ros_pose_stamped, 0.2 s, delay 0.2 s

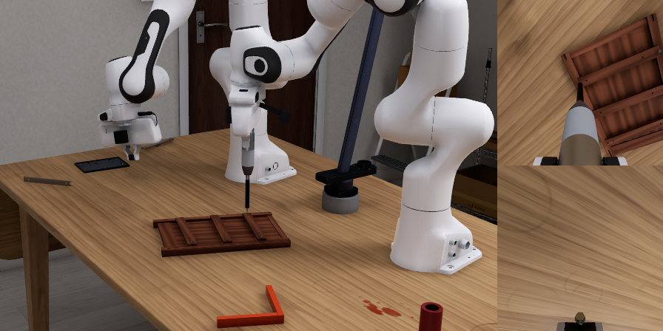R 388 -476 86, -3 22 -98, -46 86 21, 2. L 273 -54 222, -1 1 -100, 70 71 0, 32. Camera 1359 1529 774, -54 -78 -31, -83 56 2
right_pose: {position: {x: 0.3881, y: -0.4764, z: 0.0856}, orientation: {x: -0.236, y: 0.965, z: 0.109, w: 0.013}}
right_gripper: {position: 0.0018}
left_pose: {position: {x: 0.2728, y: -0.0537, z: 0.2215}, orientation: {x: -0.381, y: -0.924, z: -0.003, w: 0.008}}
left_gripper: {position: 0.0322}

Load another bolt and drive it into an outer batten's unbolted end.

right_pose: {position: {x: 0.4067, y: -0.3893, z: 0.0870}, orientation: {x: -0.007, y: 0.986, z: 0.167, w: -0.018}}
right_gripper: {position: 0.0000}
left_pose: {position: {x: 0.2728, y: -0.0538, z: 0.2224}, orientation: {x: -0.381, y: -0.924, z: -0.003, w: 0.007}}
left_gripper: {position: 0.0004}
